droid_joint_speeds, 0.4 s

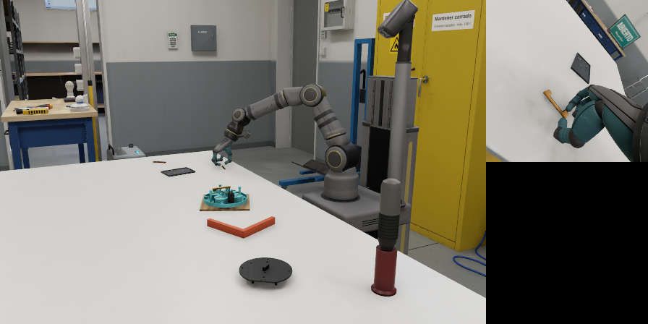R joints 68 24 23 92 20 44 -58, 425 -320 5, -8 0 -100, 100 -5 -8, 8, tips 15 25 90, 15 54 92, 5 36 62. Torso joints 309. Base. Camera 1070 1349 448, -39 -89 -23, -91 41 -1

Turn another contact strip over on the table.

[0.02, -0.02, 0.00, 0.00, 0.01, 0.02, -0.01, 0.91, 0.000, 0.000, 0.000, 0.000, -0.003, 0.000, 0.000, 0.000, 0.000, 0.000, 0.000, 0.000, 0.000]
